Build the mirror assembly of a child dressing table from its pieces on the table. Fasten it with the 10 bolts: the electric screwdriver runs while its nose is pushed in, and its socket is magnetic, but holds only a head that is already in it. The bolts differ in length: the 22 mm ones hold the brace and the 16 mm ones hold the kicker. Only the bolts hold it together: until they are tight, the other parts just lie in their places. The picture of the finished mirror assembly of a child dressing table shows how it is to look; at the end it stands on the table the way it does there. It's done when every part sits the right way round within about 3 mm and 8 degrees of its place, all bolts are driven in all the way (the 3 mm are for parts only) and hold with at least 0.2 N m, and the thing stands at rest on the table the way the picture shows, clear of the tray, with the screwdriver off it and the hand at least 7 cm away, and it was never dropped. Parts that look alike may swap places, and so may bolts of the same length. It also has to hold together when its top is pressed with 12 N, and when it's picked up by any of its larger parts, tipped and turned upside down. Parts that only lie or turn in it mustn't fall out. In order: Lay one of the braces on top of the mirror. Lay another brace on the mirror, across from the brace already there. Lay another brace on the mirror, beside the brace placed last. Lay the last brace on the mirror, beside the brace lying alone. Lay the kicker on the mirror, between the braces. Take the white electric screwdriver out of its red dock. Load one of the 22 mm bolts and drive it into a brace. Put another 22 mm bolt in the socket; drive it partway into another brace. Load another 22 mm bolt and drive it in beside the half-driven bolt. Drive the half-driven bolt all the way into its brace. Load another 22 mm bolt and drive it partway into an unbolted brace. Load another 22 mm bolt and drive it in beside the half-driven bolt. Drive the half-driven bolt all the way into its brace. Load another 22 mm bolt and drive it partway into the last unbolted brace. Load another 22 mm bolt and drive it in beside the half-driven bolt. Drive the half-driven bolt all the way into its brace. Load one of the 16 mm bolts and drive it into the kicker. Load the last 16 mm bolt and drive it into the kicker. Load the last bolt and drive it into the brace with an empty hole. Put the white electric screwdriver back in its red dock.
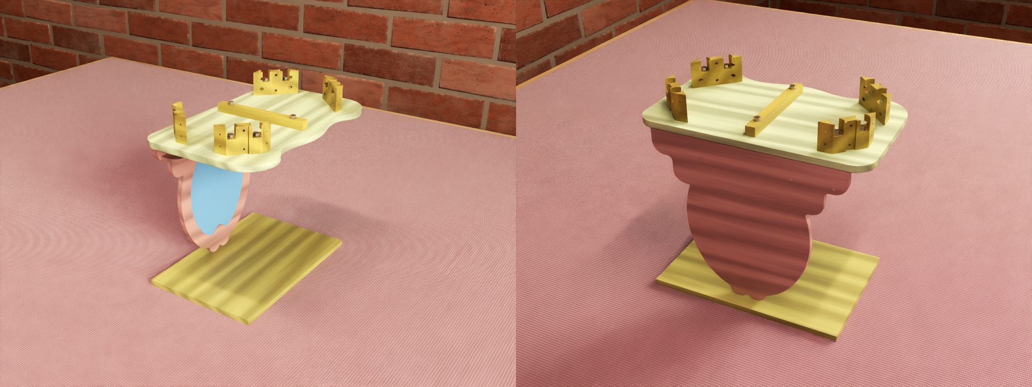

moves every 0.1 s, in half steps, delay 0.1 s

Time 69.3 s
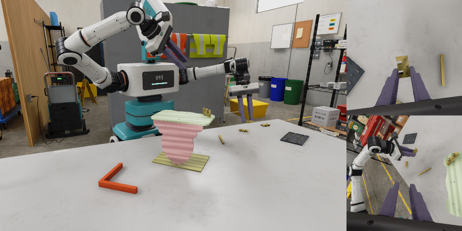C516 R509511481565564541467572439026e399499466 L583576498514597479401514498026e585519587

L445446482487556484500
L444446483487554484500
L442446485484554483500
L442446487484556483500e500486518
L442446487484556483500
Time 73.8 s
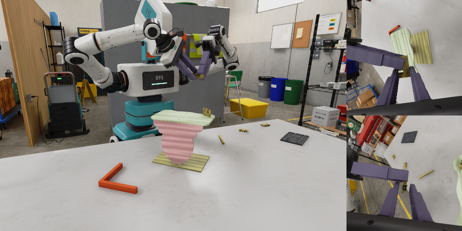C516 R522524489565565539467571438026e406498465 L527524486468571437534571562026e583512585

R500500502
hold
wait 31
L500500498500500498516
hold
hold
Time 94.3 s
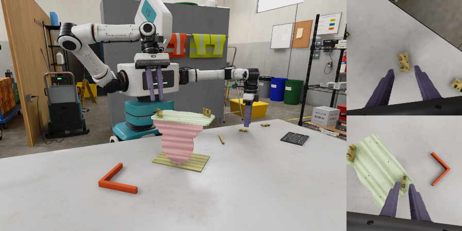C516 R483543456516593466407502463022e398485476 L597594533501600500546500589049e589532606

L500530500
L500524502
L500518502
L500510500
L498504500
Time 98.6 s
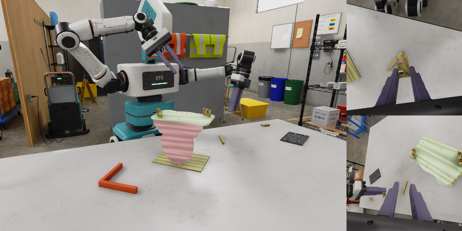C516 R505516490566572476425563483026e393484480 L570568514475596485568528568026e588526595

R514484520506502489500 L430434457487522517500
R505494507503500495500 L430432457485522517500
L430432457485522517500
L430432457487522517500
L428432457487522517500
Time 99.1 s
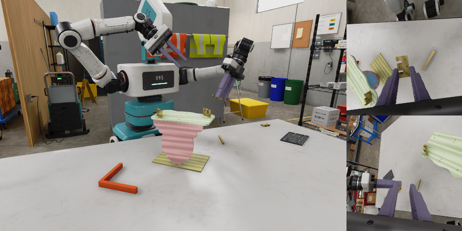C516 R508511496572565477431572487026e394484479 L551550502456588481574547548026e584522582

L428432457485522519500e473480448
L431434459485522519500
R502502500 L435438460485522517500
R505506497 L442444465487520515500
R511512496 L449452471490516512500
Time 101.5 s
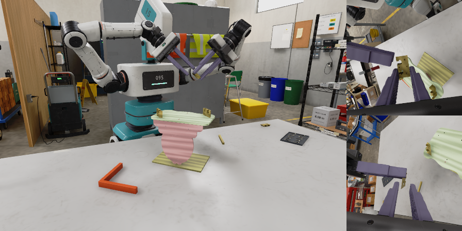C516 R517519493572565477431571487026e401484477 L524524486431571484570570514026e571515560

R508506498
R514510497498498500500
R520514496
R520516496
R516514497
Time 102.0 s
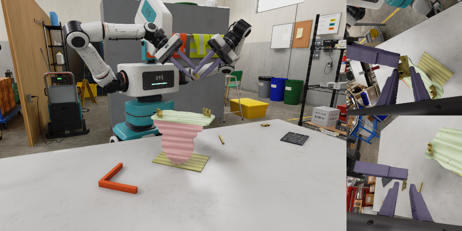C516 R520522492572565477431571486026e404483477 L524524486431571484570570514026e571515560

R509508496
R504504497
R502502500
hold
hold
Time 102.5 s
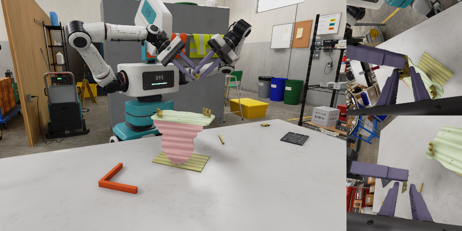C516 R522524492572565477431571485026e406483476 L524524486431571484570570514026e571515560

R500500500500500502474
hold
hold
hold
hold
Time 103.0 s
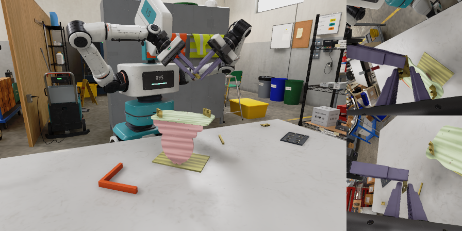C516 R522524492572566477431571486009e407483476 L524524486431571484570570514026e571515560

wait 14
R500500500
hold
hold
hold
hold
hold
hold
hold
hold
L500500500500500498500
hold
hold
hold
hold
L498502500500500500516
hold
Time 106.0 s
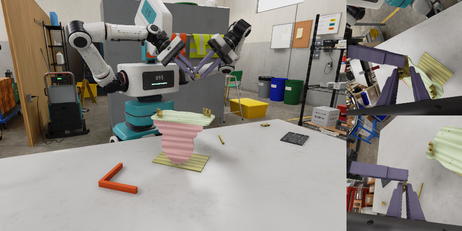C516 R522524492572565477431571486009e406483476 L524524486431571484570570514026e571515560

L500500500
hold
hold
hold
hold
L502496500
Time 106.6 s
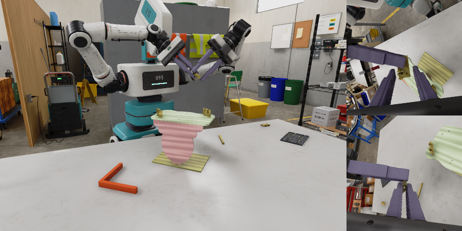C516 R522524492572566477431571486009e406483476 L524524486431571484570570514042e571515560

L511488502500500500507
L520478506
R495504495501506504500 L533476510502498500500
R489512488504518509500 L544480516504494497500
R480520480507530517500 L554498524505486495500
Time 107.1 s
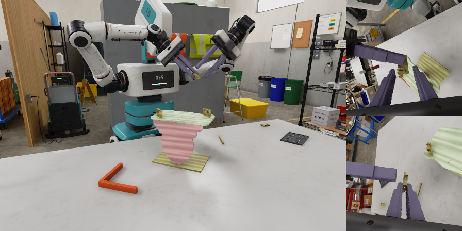C516 R521524491570567475429569489009e407483477 L529519487432571484570570515047e570512560

R470526473511542522500 L566520536511476494500
R465530470513548526500 L574538542515468493500
R463532469514552530500e545472532 L578546546517466493500e544514575
R461532467514552530500 L581550547516466491500
R459532469514552530500 L579550549516466491500
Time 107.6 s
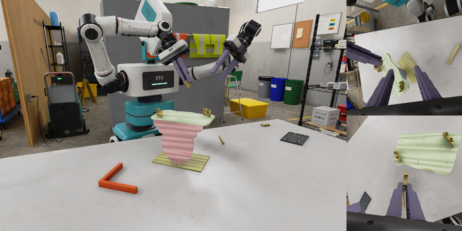C516 R513532484537584461418550529009e416476483 L549527498442578476566562541049e580515575

R459532469514552530500 L580552551518464490500
R461530469514552528500 L582550551518464490500
R462528471514552528500 L582548551518466490500
R460528475514552530500 L579548549519466492500
R463526477514550528500 L579548549516466491500
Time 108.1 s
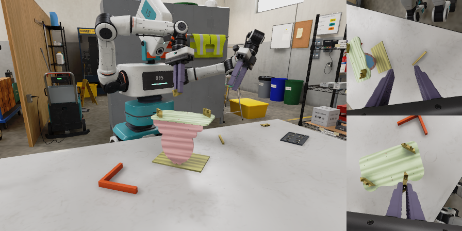C516 R502540476493594466434521572009e431475487 L570541513458587472552548571049e586519593

R465528480513548526500 L580548551516466491500e506506552
R471528485511538522500 L580546553518466490500
R480528490507526515500 L584546555518464490500
R489524494504514507500 L582546555516464491500
R498514498 L580546555516466491500
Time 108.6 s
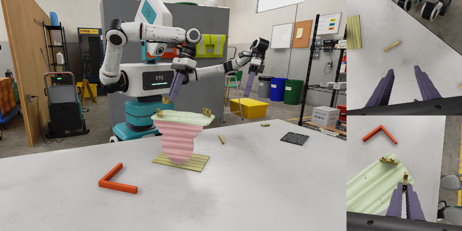C516 R494548472465592484462502592009e442481485 L593554528474594476527531591049e588522607

R500506500 L578548554518466490500
R500502500500500500500 L578548554518464490500
L578548556518464490500
L578548556516466489500
L576550552516466489500e499504515
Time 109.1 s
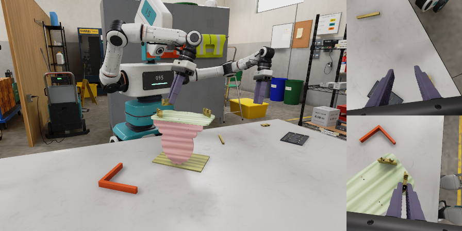C516 R494549471464592484462501593009e443482484 L614567543489598486496514599049e588526614

L576552552516464491500
L573552549516466491500
L566554544515470491500
L549552533511478492500
L527548521507488495500
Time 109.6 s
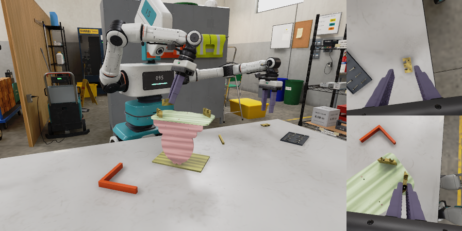C516 R494549471464592484462501593009e443482484 L633581557499600498467501594049e588528615

L512538508
L504522501
L502508500500500500500
L500502500
hold
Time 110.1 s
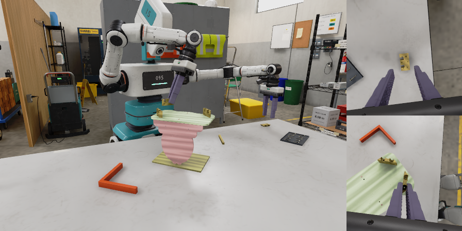C516 R494549471464592484462501593009e443482484 L635588558501600501463500593049e589531615

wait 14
R500504500
R500512500
R500520498
R499526496
R500522498
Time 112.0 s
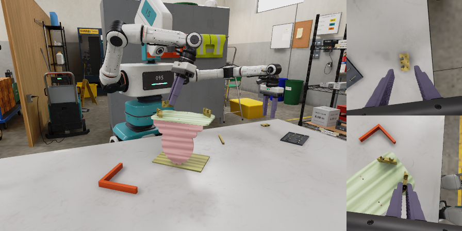C516 R494551471464592484462501593009e443483483 L635588558501600501464500593049e589531615

R500516500
R498510500
R498508500
hold
R500504500
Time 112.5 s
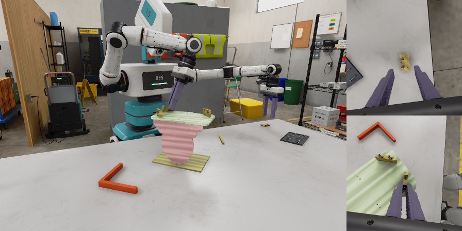C516 R494556471464592484462501593009e443484482 L635588558501600501464500593049e589531615

hold
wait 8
R500502498502500500514
R500502498502500500513
hold
hold
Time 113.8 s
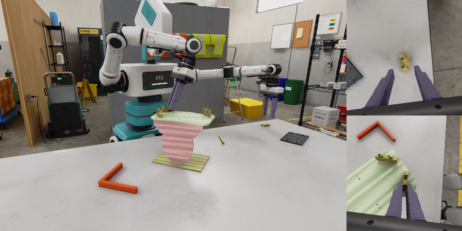C516 R494556471464592485462501593015e443484482 L635588558501600501464500593049e589531615

hold
R500498500
R500494500
R500486500
R502474502
R502462502
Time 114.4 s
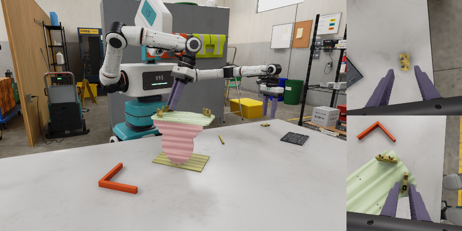C516 R494555471464592485462501593022e443484482 L635588558501600501464500593049e589531615

R504458501
R505458503
R505464503
R502478502
R500492500
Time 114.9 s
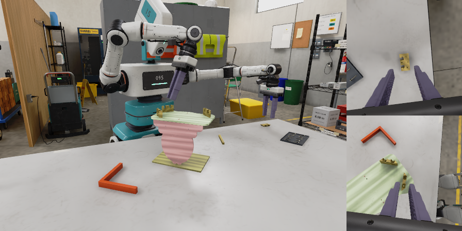C516 R495544471465592485462501593022e443481485 L635588558501600501464500593049e589531615

hold
hold
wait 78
L500502502
L500510502
L500520502500502500500
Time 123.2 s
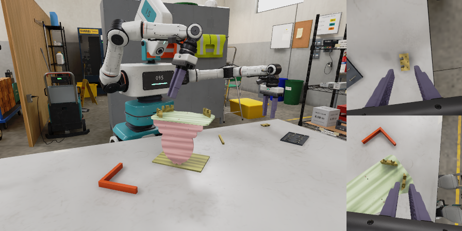C516 R495543471464592485462501593022e444481485 L635589559501600501464500593049e589531615

L503530504500504500500
L503538505500504500500
L503538505500504500500
L503534504
L504528501
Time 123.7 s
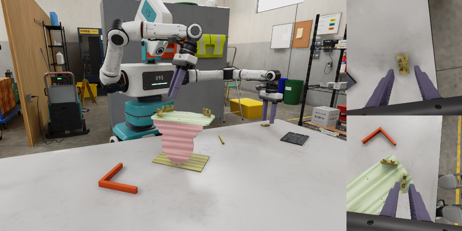C516 R495543471464592485462501593022e444481485 L636597560501600501467499594049e589533616

L502520500
L502512498
L500508500
hold
hold
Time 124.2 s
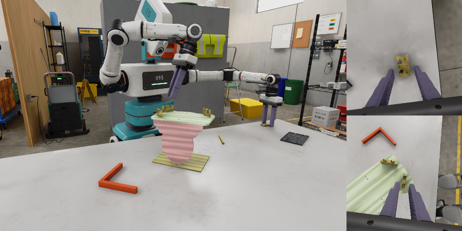C516 R495543471464592485462501593022e444481485 L636602560501600501467499594049e589535616

hold
L500500500500500500460
L500500500500500500460
L500500500500500500460
L500500500500500500460
L500500500500500500474
hold
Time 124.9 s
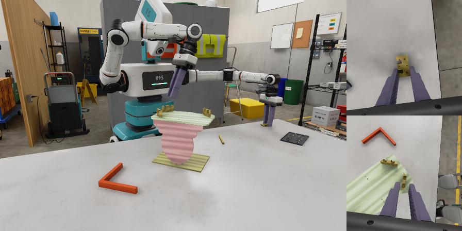C516 R495543471464592485462501593022e444481485 L636602560501600501467500594026e589535616

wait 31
R500500500500500500504
R502498500500498500500 L500496500
R502496500500494498500 L500490500
R506492501498482492500 L493472497
R508486500499470486500 L486452491498502500500
R510480500498458480500 L467442478492508500500
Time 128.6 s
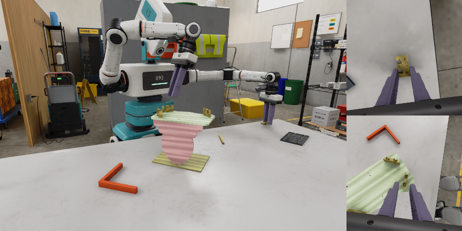C516 R496542471470593481453503588026e442480485 L635598559501600500467500594026e589534617

R515478501499450476500e435484493 L447442462488512500500
R515474503499446476500 L434444454486514503500
R517474503499444476500 L427450449484516503500e496484513
R517474505499444474500 L424454448484516503500
R516472507499446474500 L423452450484516503500
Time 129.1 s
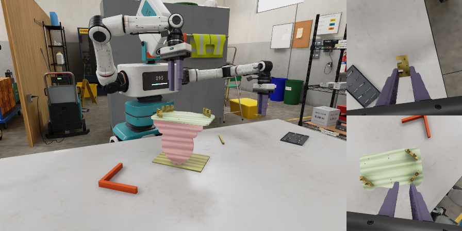C516 R500535472504596474419519556026e425478482 L619583548500599488479512597026e588530621

R514472509499446476500 L421450451484516503500
R514474509501446475500 L420450449482516502500
R514474509501444475500 L420452447482516504500
R514472509499444476500 L420452447484516503500
R515472511499446474500e454538473 L422452448484516503500
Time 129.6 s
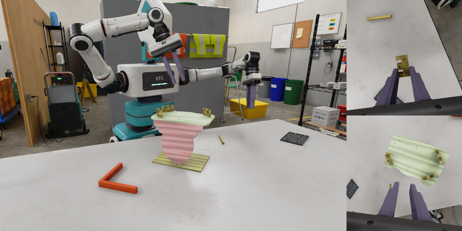C516 R504528474539591485409541509026e408486474 L598569534496596473493527596026e587528621

R513470512499446474500 L423450450482516502500
R511470514499444476500 L423450450482516502500
R513470514499444476500 L420452449484518503500
R513470514499444474500 L422452446484518503500
R509470515499446474500 L420452447482516502500e500480467
